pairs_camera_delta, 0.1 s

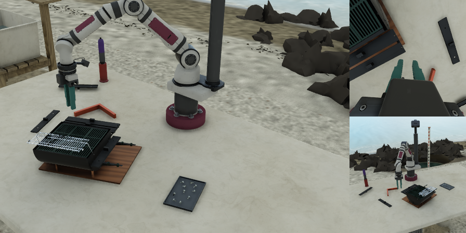R -404 -46 1531, -4 87 49, -67 -39 63, 22. Camera 839, 1 -87 -49

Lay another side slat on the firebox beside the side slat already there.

position x=-43 y=-13 z=+26 rotation rx=-0.7 ry=+13.9 rz=+10.0
